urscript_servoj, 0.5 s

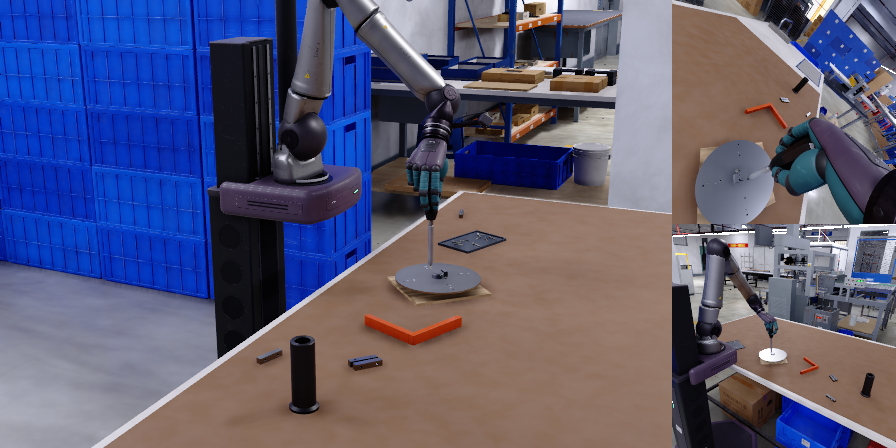R joints 5 14 12 121 -54 61 127, 420 -95 183, 3 -8 -100, 8 -99 9, 19, tips 15 31 124, 24 63 124, 6 67 124, -10 43 56, -22 42 51. Torso joints 630. Base. Camera 1031 -1799 682, -42 86 -29, 90 44 -1
servoj([0.0934, 0.2439, 0.2149, 2.1092, -0.9415, 1.0585, 2.2121])
rq_move(204)
set_thumb([0.015, 0.031, 0.124])
set_index([0.024, 0.063, 0.124])
set_middle([0.006, 0.067, 0.124])
set_ring([-0.010, 0.043, 0.056])
set_little([-0.022, 0.042, 0.051])
set_torso([0.630])
set_base([0.000, 0.000, 0.0000])

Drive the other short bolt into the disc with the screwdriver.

servoj([0.1258, 0.2763, 0.2524, 2.1292, -0.9794, 1.0419, 2.2676])
rq_move(243)
set_thumb([0.017, 0.058, 0.113])
set_index([0.022, 0.051, 0.120])
set_middle([0.006, 0.051, 0.118])
set_torso([0.631])
